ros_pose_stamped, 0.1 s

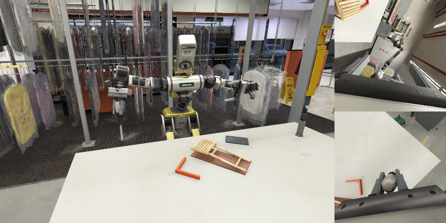R 523 -511 317, 32 -20 -93, -55 -83 -1, 27. L 409 175 341, 16 -99 -6, 24 -3 97, 110. Base. Camera 1436 -471 630, -92 22 -34, 24 97 -2
right_pose: {position: {x: 0.5227, y: -0.5111, z: 0.3168}, orientation: {x: 0.939, y: -0.284, z: 0.186, w: 0.051}}
right_gripper: {position: 0.0275}
left_pose: {position: {x: 0.4090, y: 0.1747, z: 0.3411}, orientation: {x: 0.716, y: 0.142, z: -0.025, w: 0.683}}
left_gripper: {position: 0.1100}
base: {forward: 0.0000, left: 0.0000, turn_left: 0.000}

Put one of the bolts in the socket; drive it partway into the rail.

right_pose: {position: {x: 0.5223, y: -0.5111, z: 0.3171}, orientation: {x: 0.939, y: -0.285, z: 0.186, w: 0.051}}
right_gripper: {position: 0.0003}
left_pose: {position: {x: 0.4008, y: 0.1653, z: 0.2957}, orientation: {x: 0.801, y: 0.043, z: -0.002, w: 0.598}}
